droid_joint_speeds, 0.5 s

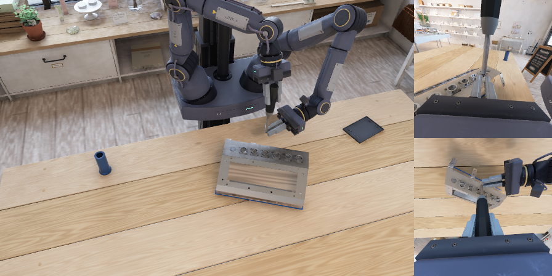R joints -51 23 -7 89 -28 67 48, 440 21 327, 37 2 -93, -6 100 0, 28. L joints 20 40 10 120 78 56 20, 429 36 158, 22 -96 -16, -97 -22 1, 7. Torso joints 457. Base. Camera 1204 -411 1092, -64 17 -75, 27 96 -1

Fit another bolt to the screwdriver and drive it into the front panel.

[0.04, 0.00, 0.01, -0.02, 0.01, -0.01, -0.09, 1.00, 0.23, -0.31, -0.25, -0.01, -0.50, 0.11, -0.13, 0.92, 0.000, 0.000, 0.000, 0.000]
